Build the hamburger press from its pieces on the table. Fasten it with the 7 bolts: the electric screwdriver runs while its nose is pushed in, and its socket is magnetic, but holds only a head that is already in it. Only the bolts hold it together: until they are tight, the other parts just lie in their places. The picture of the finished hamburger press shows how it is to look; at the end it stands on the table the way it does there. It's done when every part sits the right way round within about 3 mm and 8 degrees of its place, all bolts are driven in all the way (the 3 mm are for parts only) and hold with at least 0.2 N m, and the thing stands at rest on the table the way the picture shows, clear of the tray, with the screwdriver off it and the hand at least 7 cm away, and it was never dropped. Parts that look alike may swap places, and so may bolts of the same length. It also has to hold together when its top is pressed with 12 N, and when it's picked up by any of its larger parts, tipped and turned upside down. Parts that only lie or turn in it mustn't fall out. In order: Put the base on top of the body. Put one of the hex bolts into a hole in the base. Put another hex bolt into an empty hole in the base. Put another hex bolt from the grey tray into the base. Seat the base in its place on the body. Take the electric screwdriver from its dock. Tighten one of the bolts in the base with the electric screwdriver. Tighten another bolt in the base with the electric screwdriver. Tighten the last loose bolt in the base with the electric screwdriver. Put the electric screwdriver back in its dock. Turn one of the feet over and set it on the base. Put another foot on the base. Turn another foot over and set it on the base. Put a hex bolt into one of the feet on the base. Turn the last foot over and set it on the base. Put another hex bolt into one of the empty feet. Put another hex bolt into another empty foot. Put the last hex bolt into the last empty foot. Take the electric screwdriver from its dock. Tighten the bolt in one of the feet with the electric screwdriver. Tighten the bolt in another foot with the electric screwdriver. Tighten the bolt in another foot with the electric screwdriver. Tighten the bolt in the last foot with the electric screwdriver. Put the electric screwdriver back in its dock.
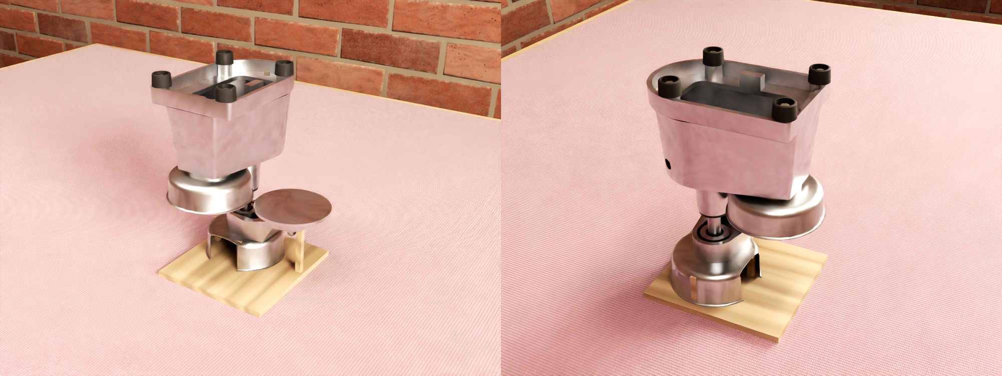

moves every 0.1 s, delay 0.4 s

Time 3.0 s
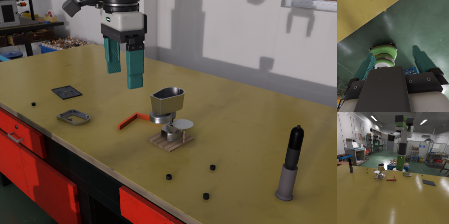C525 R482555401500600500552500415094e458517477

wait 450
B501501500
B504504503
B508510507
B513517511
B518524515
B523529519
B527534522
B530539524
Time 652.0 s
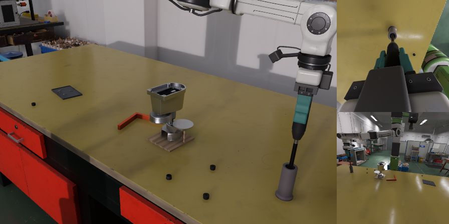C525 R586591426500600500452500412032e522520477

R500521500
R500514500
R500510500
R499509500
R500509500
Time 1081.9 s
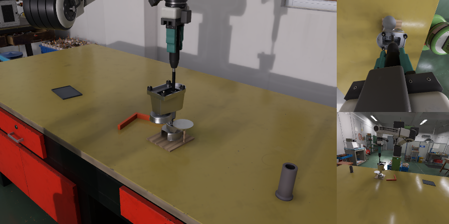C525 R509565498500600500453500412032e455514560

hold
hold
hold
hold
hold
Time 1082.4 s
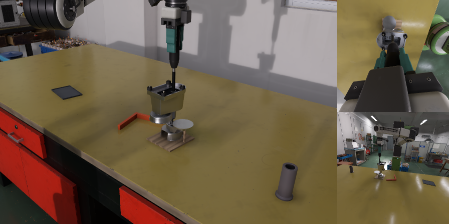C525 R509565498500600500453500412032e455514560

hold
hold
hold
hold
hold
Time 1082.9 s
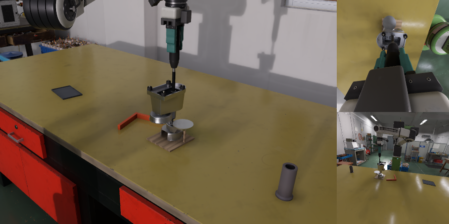C525 R509565498500600500453500412032e455514560

hold
hold
hold
hold
hold
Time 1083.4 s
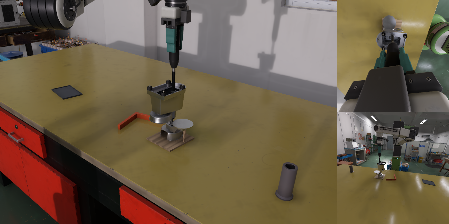C525 R509565498500600500453500412032e455514560

hold
hold
hold
hold
hold
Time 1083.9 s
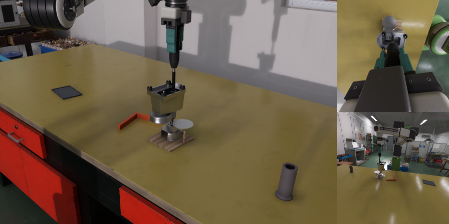C525 R509565498500600500453500412032e455514560

hold
hold
hold
hold
hold
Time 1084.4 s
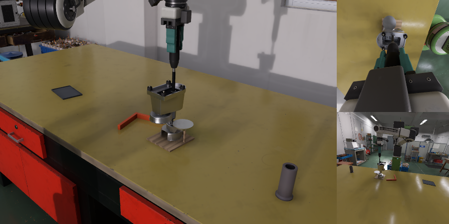C525 R509565498500600500453500412032e455514560

hold
hold
hold
hold
hold
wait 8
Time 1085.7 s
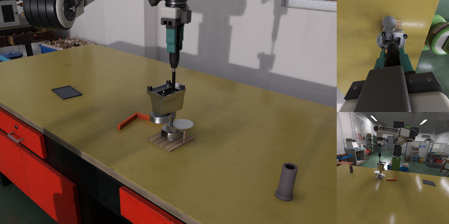C525 R509565498500600500453500412032e455514560

hold
hold
hold
hold
hold
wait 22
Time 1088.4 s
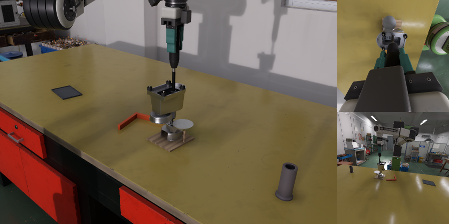C525 R509565498500600500453500412032e455514560

hold
hold
hold
hold
hold
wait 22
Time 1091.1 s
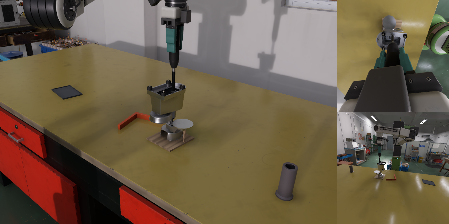C525 R509565498500600500453500412032e455514560

hold
hold
hold
hold
hold
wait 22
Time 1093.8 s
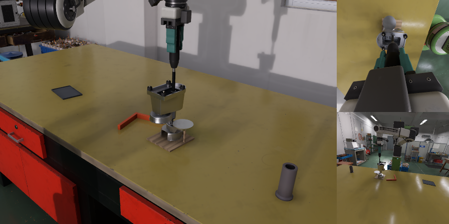C525 R509565498500600500453500412032e455514560

hold
hold
hold
hold
hold
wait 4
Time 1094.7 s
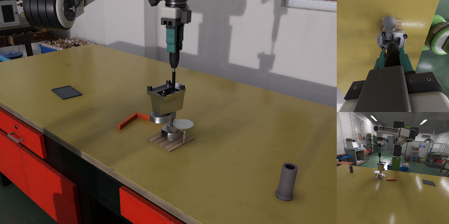C525 R509565498500600500453500412032e455514560

hold
hold
hold
hold
hold
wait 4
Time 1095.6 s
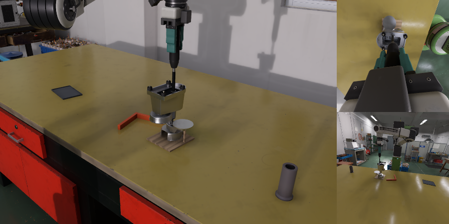C525 R509565498500600500453500412032e455514560

hold
hold
hold
hold
hold
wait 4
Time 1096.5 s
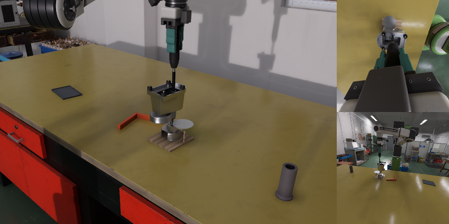C525 R509565498500600500453500412032e455514560

hold
hold
hold
hold
hold
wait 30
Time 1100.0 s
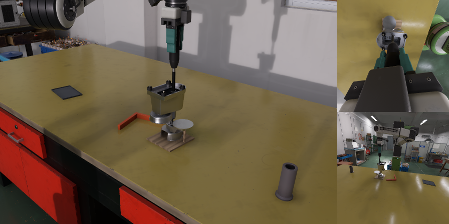C525 R509565498500600500453500412032e455514560

hold
hold
hold
hold
hold
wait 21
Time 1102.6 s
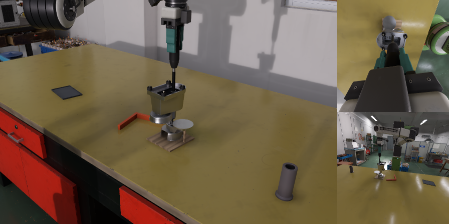C525 R509565498500600500453500412032e455514560

hold
hold
hold
hold
hold
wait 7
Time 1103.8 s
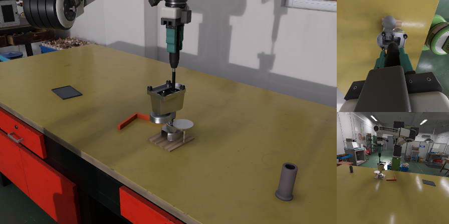C525 R509565498500600500453500412032e455514560

hold
hold
hold
hold
hold
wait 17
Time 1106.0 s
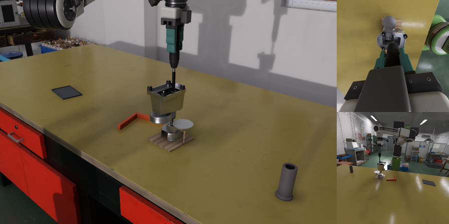C525 R509565498500600500453500412032e455514560

hold
hold
hold
hold
hold
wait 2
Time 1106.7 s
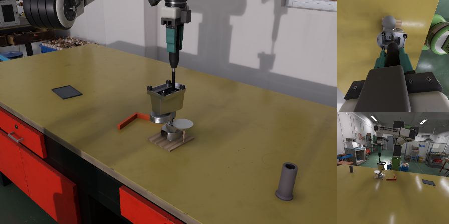C525 R509565498500600500453500412032e455514560

hold
hold
hold
hold
hold
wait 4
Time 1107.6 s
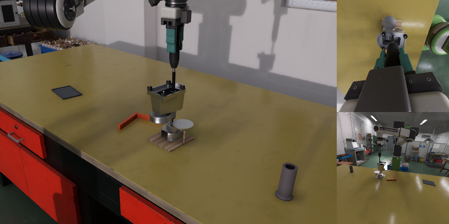C525 R509565498500600500453500412032e455514560

hold
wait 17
Re502507501
Re506522501
Re510534501
Re512539499
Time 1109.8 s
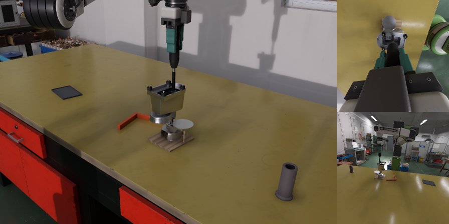C525 R509565498500600500453500412032e455514560

Re512538497
Re513537495
Re513536493
Re511530493
hold
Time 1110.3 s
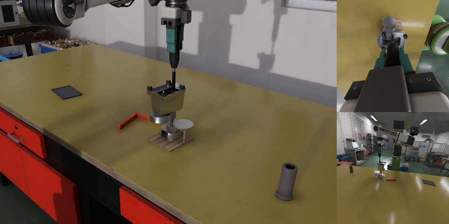C525 R509565498500600500453500412032e459530560

hold
hold
hold
hold
hold
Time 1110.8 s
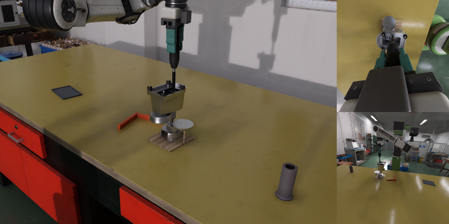C525 R509565498500600500453500412032e463541557

hold
hold
hold
hold
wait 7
R500497501
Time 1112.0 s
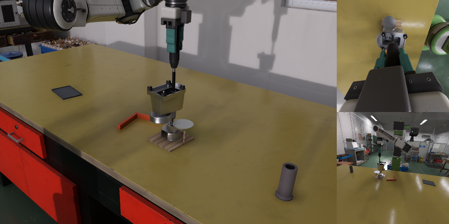C525 R509565498500600500453500412032e463541557

R500490503500498500500e495484503
R499483509500494500500e488469507
R498480518500488500500e477459511
R497484525500484500500e469462512
R496489528500482500500e466467510
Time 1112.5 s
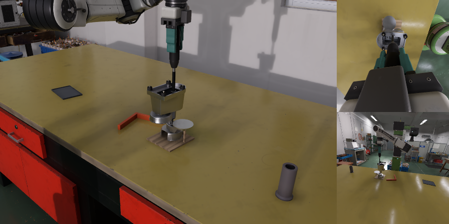C525 R509564499500600500453500411032e463539558

R495499527500484500500e467477507
R496500522500489500500e473481504
R497497515e482482502
R499498507501499500500
R500500502
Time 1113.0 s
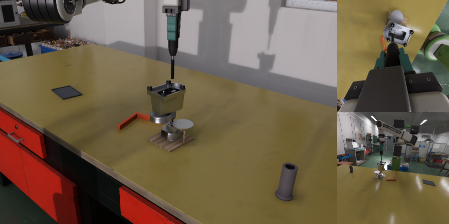C525 R507559511499600500479500402032e448522563

hold
hold
hold
hold
hold
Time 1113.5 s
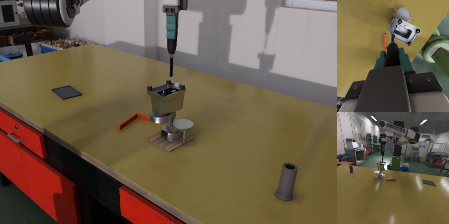C525 R507558515500600501483501401032e443517564

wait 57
Re503511501
Re508524501
Re511530500
Re512530498
Re513530497
hold
hold
hold
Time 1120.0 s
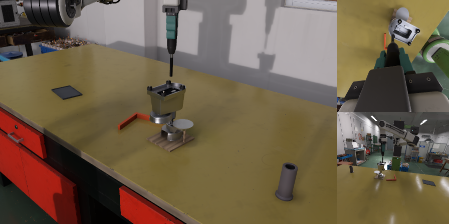C525 R507558515500600500483500401032e447529564

hold
hold
hold
hold
hold
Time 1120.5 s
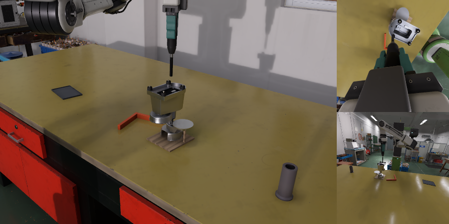C525 R507558515500600501483501401032e449533563

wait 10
R497502500e495499501
R495505500e491497502
R495505500e490495502
R496502500e491492502
R498502500e493491502
Re494491502
R500501500
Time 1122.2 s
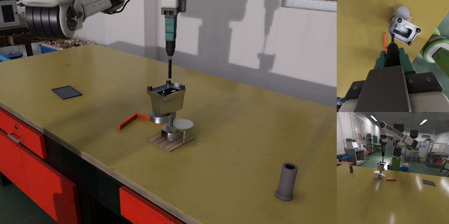C525 R505560515500600500483500401032e447532564

Re498497501
hold
hold
hold
hold
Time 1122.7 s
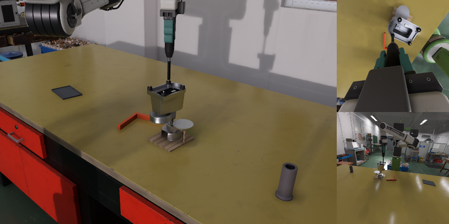C525 R505561515500600501483500401032e444529564

hold
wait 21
Re497496500
R499500500e495492500
hold
hold
